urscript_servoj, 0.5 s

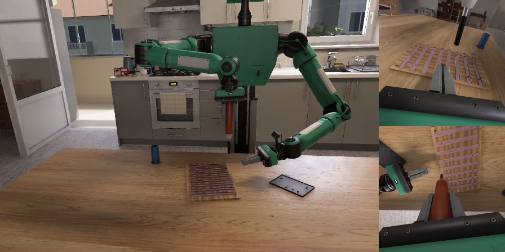R joints 91 28 -98 105 -90 83 66, 531 -65 274, -1 0 -100, 20 -98 0, 29. L joints 22 32 -55 91 -60 27 -89, 537 3 81, 28 -94 -21, -96 -29 0, 2. Torso joints 727. Base. Camera 1617 -32 606, -93 -17 -32, -16 99 -4
servoj([1.5886, 0.4819, -1.7043, 1.8409, -1.5749, 1.4554, 1.1591]) # right
rq_move(187) # right
servoj([0.3885, 0.5578, -0.9639, 1.5810, -1.0391, 0.4725, -1.5553]) # left
rq_move(251) # left
set_torso([0.727])
set_base([0.000, 0.000, 0.0000])

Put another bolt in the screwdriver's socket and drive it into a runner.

servoj([1.5681, 0.3457, -1.6998, 1.7587, -1.5875, 1.4520, 1.2159]) # right
rq_move(255) # right
servoj([0.3875, 0.5585, -0.9634, 1.5822, -1.0389, 0.4727, -1.5563]) # left
rq_move(254) # left
set_base([0.000, 0.000, -0.0006])
